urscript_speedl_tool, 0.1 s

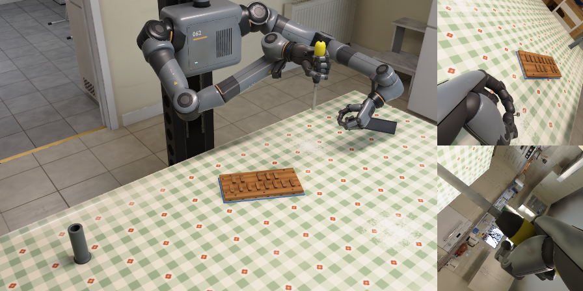R 307 566 1257, 17 2 -99, 99 1 17, 0, tips 38 58 105, 24 37 70, 6 36 70, -12 33 63. L 417 828 1425, -87 39 29, 9 -47 88, 0, tips 18 -40 107, 24 -52 109, 6 -44 68, -13 -41 61. Base. Camera 950, -1 55 84, 100 2 0

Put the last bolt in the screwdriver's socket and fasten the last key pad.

speedl(in_tool([0.000, 0.000, 0.000, 0.00, 0.00, 0.00]), a=5) # right
rq_move(255) # right
set_thumb([0.000, 0.000, 0.000]) # right
set_index([0.000, 0.000, 0.000]) # right
set_middle([0.000, 0.000, 0.000]) # right
set_ring([0.000, 0.000, 0.000]) # right
speedl(in_tool([0.082, -0.092, 0.073, 0.22, 1.12, -0.18]), a=5) # left
rq_move(254) # left
set_thumb([0.000, 0.000, 0.000]) # left
set_index([0.000, 0.000, 0.000]) # left
set_middle([0.000, 0.000, 0.000]) # left
set_ring([0.000, 0.000, 0.000]) # left
set_base([0.000, 0.000, 0.00])
